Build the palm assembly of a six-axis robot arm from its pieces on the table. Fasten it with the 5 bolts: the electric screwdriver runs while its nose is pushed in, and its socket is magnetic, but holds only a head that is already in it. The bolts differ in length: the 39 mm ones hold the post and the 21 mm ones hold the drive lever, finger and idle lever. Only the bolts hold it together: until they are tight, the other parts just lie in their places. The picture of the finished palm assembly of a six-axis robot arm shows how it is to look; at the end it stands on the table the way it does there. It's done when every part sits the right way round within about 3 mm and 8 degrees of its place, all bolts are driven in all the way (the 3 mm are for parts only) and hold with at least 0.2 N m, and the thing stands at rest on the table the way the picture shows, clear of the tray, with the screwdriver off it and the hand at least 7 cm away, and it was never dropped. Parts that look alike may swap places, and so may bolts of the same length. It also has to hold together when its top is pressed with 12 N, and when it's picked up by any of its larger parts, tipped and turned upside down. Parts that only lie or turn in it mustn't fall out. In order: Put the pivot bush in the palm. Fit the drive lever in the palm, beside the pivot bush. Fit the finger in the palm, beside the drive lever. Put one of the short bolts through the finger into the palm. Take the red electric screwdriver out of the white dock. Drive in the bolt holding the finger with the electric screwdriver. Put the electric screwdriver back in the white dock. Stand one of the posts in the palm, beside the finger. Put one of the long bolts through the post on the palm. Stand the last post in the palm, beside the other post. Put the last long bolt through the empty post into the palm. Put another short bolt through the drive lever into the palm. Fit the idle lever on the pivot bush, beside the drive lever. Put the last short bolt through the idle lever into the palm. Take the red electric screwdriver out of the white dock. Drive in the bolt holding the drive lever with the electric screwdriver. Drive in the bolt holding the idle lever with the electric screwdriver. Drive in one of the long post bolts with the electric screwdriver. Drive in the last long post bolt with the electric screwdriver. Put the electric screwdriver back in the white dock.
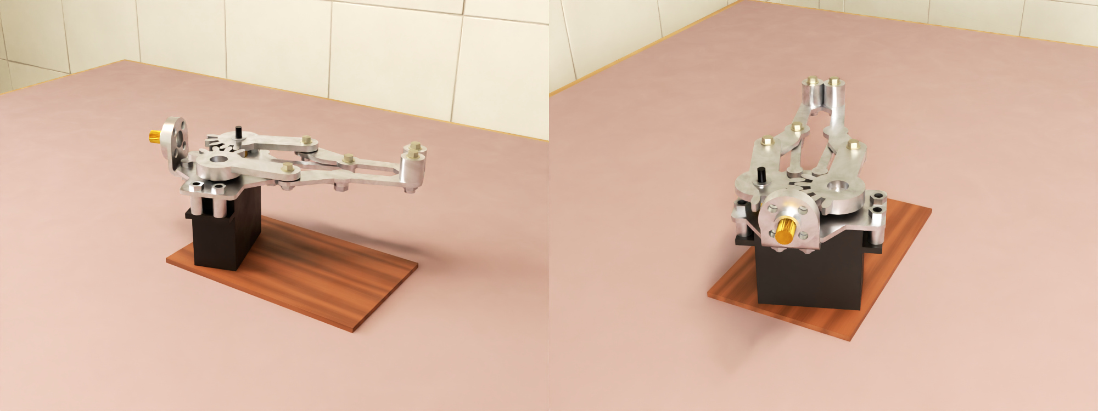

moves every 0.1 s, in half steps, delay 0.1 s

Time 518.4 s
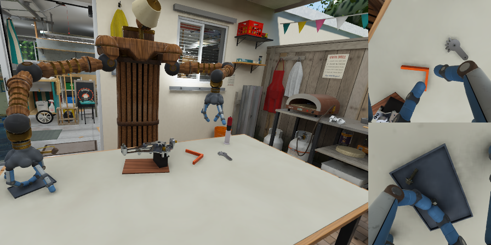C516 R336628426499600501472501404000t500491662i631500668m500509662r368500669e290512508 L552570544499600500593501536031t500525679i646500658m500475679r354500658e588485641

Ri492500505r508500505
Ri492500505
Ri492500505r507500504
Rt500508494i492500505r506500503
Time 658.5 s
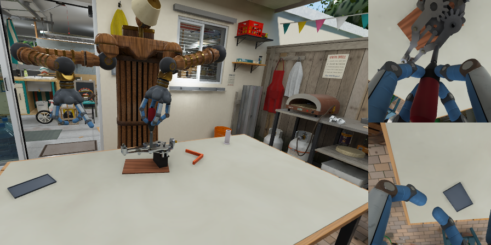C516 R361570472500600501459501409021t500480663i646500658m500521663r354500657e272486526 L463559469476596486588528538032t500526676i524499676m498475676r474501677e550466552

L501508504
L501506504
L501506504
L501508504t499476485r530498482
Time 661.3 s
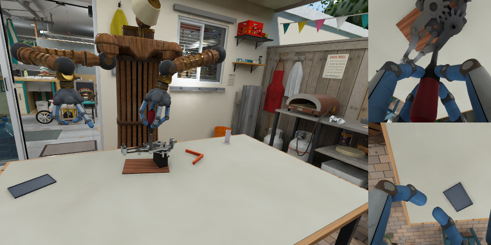C516 R361570472500600501459501409021t500480663i646500658m500521663r354500657e272486526 L463562469476596486588527538032t500526676i524498676m498475676r475501676e550468551

Lr531497481
Li472504482m506530482r532496481
Lm503530482
L501504504
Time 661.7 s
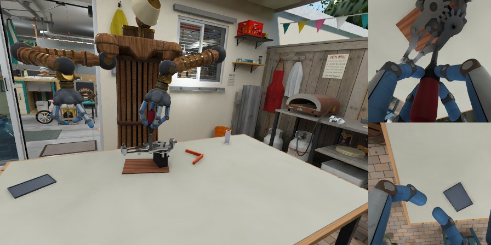C516 R361570472500600501459501409021t500480663i646500658m500521663r354500657e272486526 L463562469476596486588527538032t500526676i524498676m498475676r474501676e550468551

L501466504
L501428504e498466509
L501438504
L499470504i470501481
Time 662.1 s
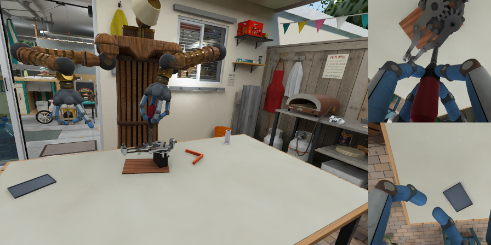C516 R361570472500600501459501409021t500480663i646500658m500521663r354500657e272486526 L463556469476596487588527538032t500527677i524499676m499475676r475501677e550464553

hold
Lr531498481
hold
Lm501529482
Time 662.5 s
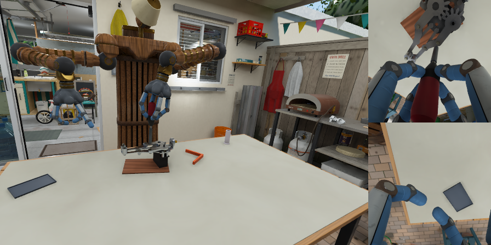C516 R361570472500600501459501409021t500480663i646500658m500521663r354500657e272486526 L463552469476596487588527538032t500527677i524499676m499475676r475501677e550462553

Li470500481
hold
hold
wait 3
Lr531498481
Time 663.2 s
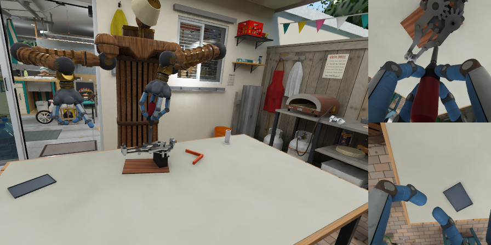C516 R361570472500600501459501409021t500480663i646500658m500521663r354500657e272486526 L463552469476596487588527538032t500527677i524499676m498475676r475502677e550462553

hold
hold
Lm501529483
hold
hold
Lt500478487
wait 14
Lr531499481
hold
hold
hold
Lr531498481
hold
hold
hold
hold
hold
Lm502528484
hold
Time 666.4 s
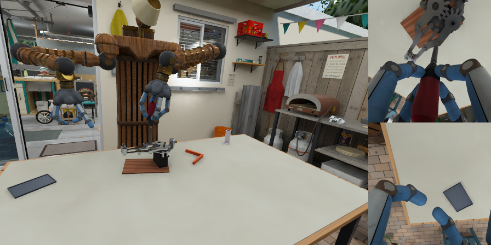C516 R361570472500600501459501409021t500480663i646500658m500521663r354500657e272486526 L463552469476596487588527538032t500527677i524499676m498475676r474502677e550462553

hold
R489498499500498500500 L497488503
R473498492 L487476499
R467498490500482498500 L465474492e469492477
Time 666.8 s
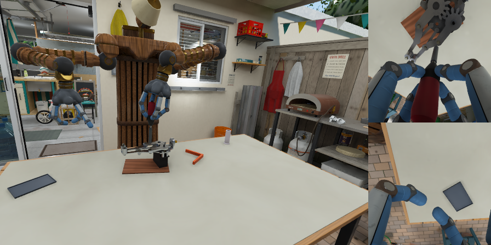C516 R359570471500600501460501409021t500480663i646500658m500521663r354500657e271487527 L462551469476596487588527538032t500527677i524499676m498475676r474502677e550462553

R468498489501460496500 L440480484501500498500
R471498491500448494500 L420488479e431500447
R475500492500442492500 L411492473501500498500
R476498494500440492500 L415494474e423506449
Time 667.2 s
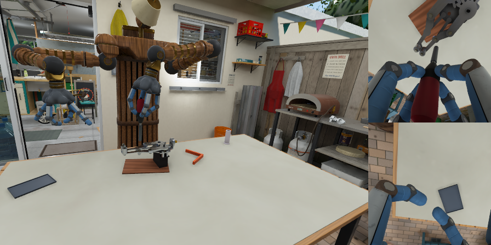C516 R352570469503600502490502401021t500480663i646500658m500521663r354500657e268488532 L448548465477597488589526538032t500527677i524499676m498475676r474502677e540460546

R478498493498438492500 L426494477500500498500
R481498497496438493500e493508512 L447498485
R481498497496440491500 L467506492e465512478
R482496494496440491500 L487506497
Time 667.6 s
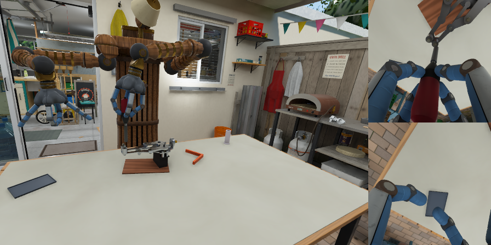C516 R347570467508600503537500407021t500480663i646500658m500521663r354500657e265490536 L433549459479597489589524538032t500527677i524499676m498475676r474502677e525462537

R482496494496440491500 L496500501
R480500495496440491500
R478498493494440491500
R478498493491440490500
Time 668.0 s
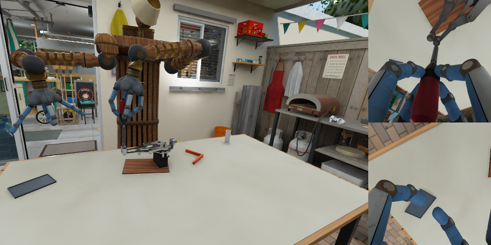C516 R343570465514599505575493434021t500480663i646500658m500521663r354500657e264493540 L432550459478597488589524538032t500527677i524499676m498475676r474502677e524462535

R478496493491440490500e498516507
R478498495491440490500
R478498493491440488500
R475498492489444488500e499518504
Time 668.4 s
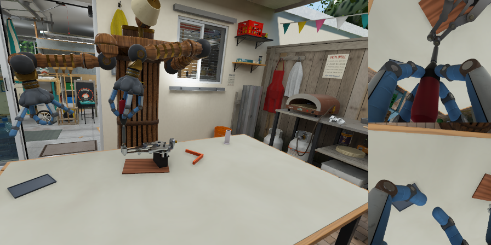C516 R338570463520598507595482476021t500480663i646500658m500521663r354500657e262497543 L432550459478597488589525538032t500527677i524499676m498475676r474502677e524462535

R473498492489450490500
R471498493492466494500
R471498491497484497500 Lm501528484
R480498495
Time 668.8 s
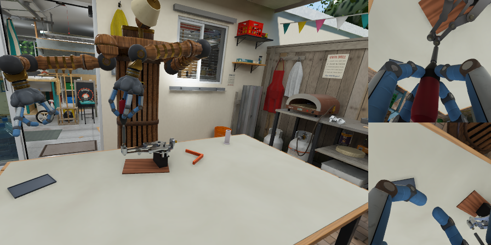C516 R332570461524597508597475507021t500480663i646500658m500521663r354500657e262501545 L432549459478597488589525538032t500527677i524499676m498475676r474502677e524463536

R493496498
hold
hold
hold
